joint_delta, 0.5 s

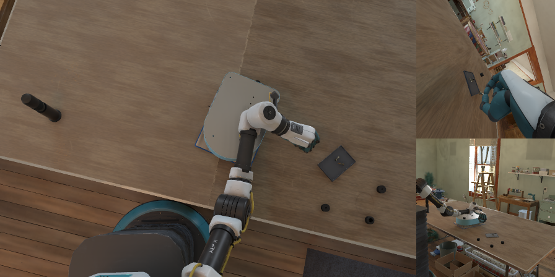R joints 36 21 52 -46 -101 75, 429 -568 86, -43 -32 -84, -9 -91 39, 0, tips 19 40 106, 19 54 108, 6 45 63, -10 43 56, -22 42 51. Torso joints 319. Base. Camera 237 -231 1259, 19 -1 -98, -3 -100 0

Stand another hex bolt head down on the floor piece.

R516434498370533314500t502517488i503485489m500500500r500499500l501500499 B500500500
